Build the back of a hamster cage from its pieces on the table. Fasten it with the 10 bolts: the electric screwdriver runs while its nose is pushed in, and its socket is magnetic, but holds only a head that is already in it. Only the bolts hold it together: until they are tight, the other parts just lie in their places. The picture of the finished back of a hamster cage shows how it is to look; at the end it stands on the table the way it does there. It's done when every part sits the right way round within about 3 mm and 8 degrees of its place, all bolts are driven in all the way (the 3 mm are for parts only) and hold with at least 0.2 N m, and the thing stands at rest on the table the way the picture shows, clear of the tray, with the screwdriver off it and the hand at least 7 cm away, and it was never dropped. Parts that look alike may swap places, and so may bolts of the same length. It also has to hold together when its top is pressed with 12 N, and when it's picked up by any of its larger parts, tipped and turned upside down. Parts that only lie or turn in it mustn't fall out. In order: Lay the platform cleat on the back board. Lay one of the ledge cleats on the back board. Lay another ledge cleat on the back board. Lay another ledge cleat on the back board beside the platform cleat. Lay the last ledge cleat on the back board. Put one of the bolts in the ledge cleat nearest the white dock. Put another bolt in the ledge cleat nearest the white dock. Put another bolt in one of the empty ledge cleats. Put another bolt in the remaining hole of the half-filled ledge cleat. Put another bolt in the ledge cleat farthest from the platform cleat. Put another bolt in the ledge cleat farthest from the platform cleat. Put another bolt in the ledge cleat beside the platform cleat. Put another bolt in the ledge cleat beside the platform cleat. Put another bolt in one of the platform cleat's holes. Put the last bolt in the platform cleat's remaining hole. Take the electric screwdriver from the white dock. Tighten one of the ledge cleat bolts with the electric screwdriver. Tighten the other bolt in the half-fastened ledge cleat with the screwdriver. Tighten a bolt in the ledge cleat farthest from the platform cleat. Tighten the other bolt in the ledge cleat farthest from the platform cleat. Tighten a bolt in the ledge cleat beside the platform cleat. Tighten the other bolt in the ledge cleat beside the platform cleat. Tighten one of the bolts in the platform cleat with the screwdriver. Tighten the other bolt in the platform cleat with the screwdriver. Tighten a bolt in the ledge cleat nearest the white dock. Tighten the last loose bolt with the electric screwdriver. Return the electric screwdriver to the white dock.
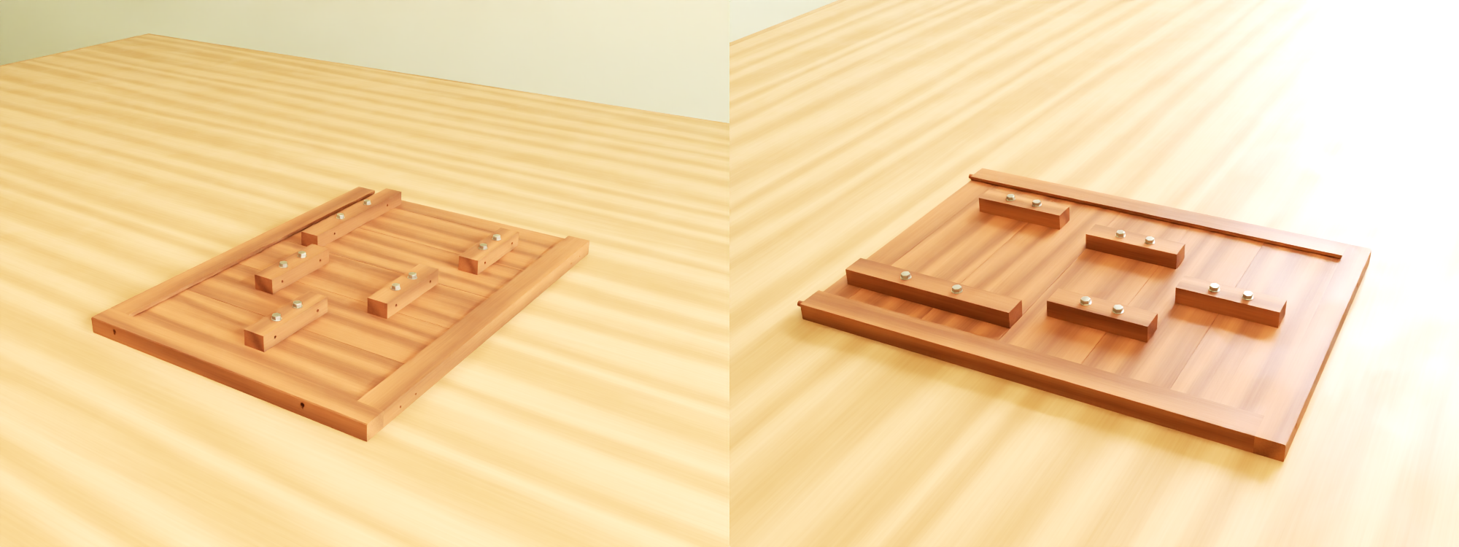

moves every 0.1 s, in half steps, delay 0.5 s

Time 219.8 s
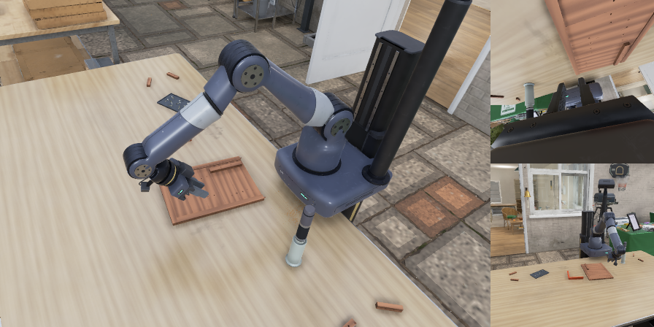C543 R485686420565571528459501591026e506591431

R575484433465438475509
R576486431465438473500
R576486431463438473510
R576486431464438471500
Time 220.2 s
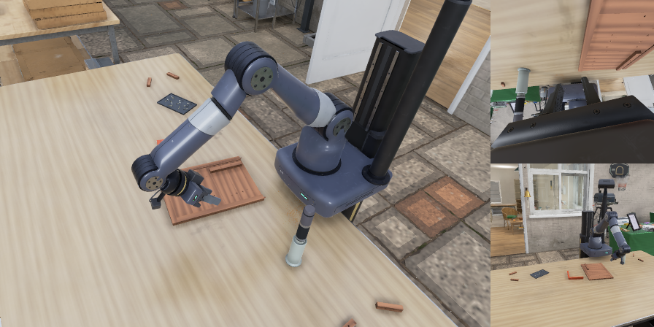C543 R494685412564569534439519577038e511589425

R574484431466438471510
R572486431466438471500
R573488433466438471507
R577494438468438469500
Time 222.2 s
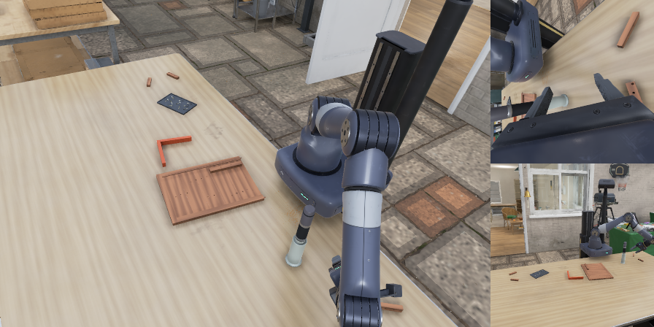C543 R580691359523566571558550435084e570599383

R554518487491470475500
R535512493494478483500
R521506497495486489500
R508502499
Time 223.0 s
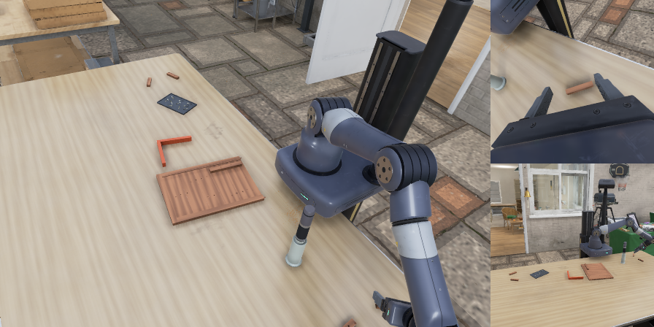C543 R611702352509570571599503484084e591613378

hold
hold
hold
hold
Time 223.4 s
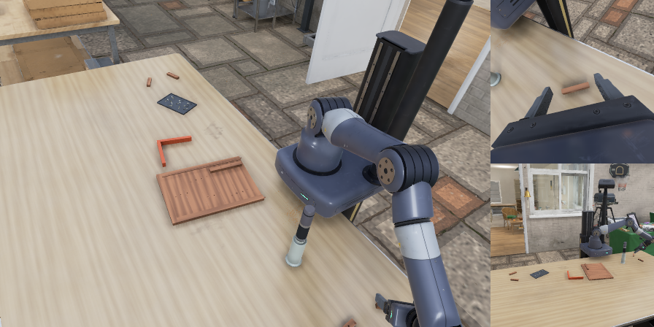C543 R612703351509571570599500487084e592614379

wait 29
R500504502
R500512502500500498500
R500524500
R498534500500498500500
R498538502
R498534502
R500522502
R500512502500500500460
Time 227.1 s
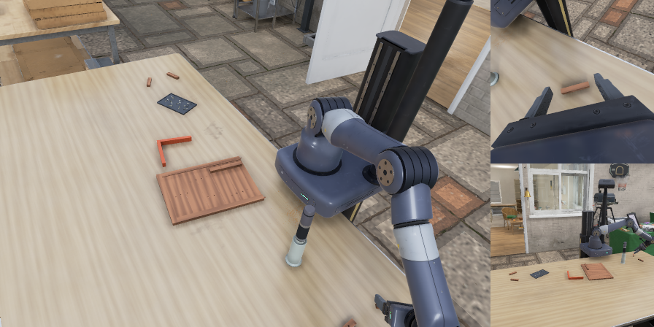C543 R612705351510570570599499487084e592615378

R500506502500500500460
R498502502500500500460
R500498502498500500460
R500498502498500500490
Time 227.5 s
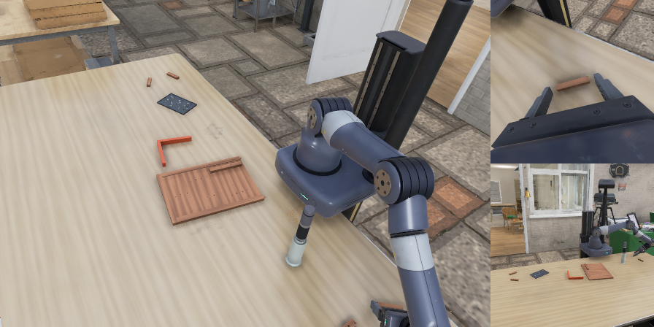C543 R612713351509570571599500487084e592621376

R500498502500500500490
R500500502500500500490
hold
R500498502
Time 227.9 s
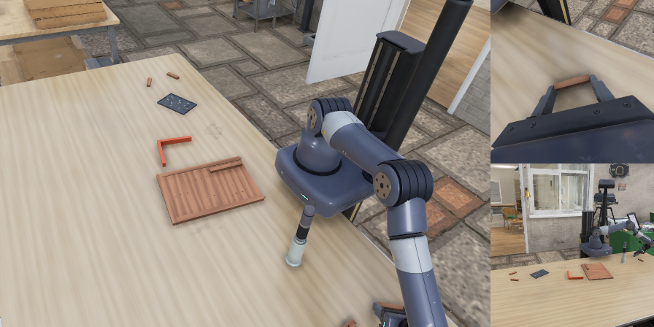C543 R612714351509570571599500487066e592622376

hold
hold
hold
hold
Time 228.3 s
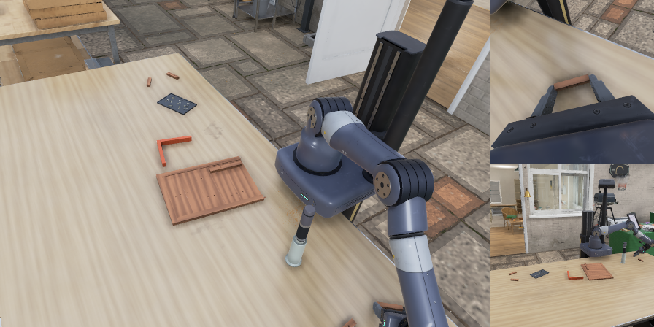C543 R612714351509571570599500487066e592622376

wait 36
R500496502
R500492502
R498484502
R494476501502504500500
R486468502503510504500
R473466506505518509500
R458464511506530515500
R442468512509542521500
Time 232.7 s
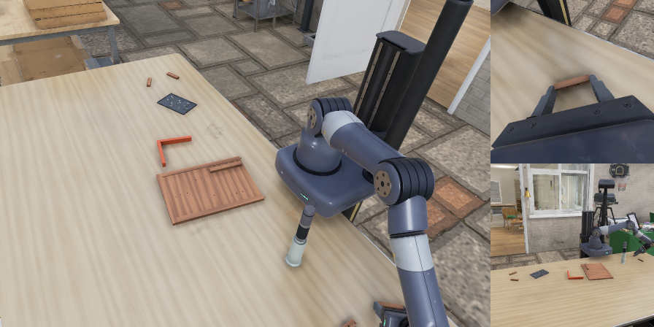C543 R612713351509571570599500487066e592621376

R425472514513554526500
R415476517514562528500
R409480516516566530500
R407482516518568533500
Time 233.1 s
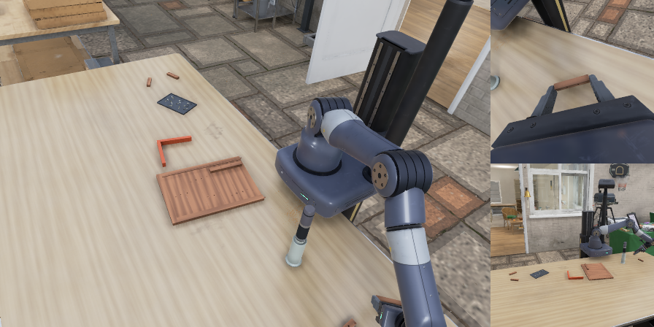C543 R606705352515569571596507474066e587614377

R407482516518568531500
R407482516518570529500
R405482514520570529500
R407484514521570527500
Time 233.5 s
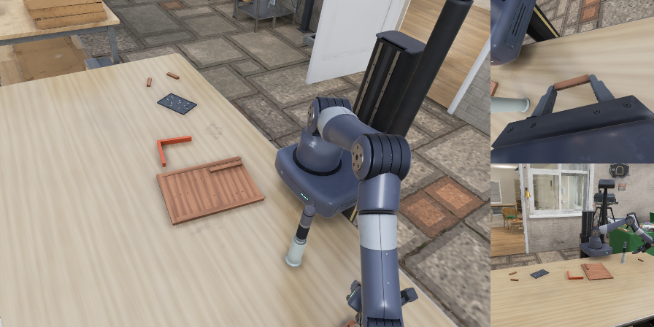C543 R589700355532566568572530437066e572606380

R407486514521570525500
R403484513523572523500
R404484511523570523500
R401484513521570521500
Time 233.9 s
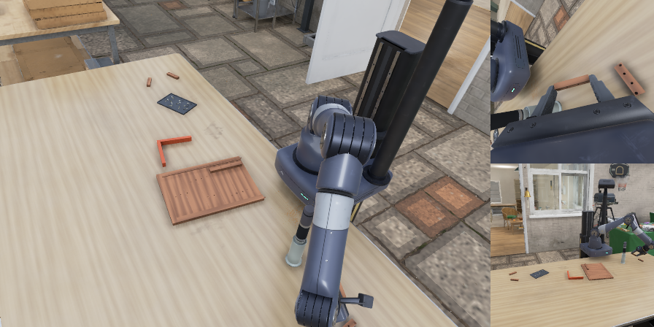C543 R568697358550567555522552417066e554600385

R403484515522570519500
R407484518524572515500
R414488525527570512500
R419492536529570508500
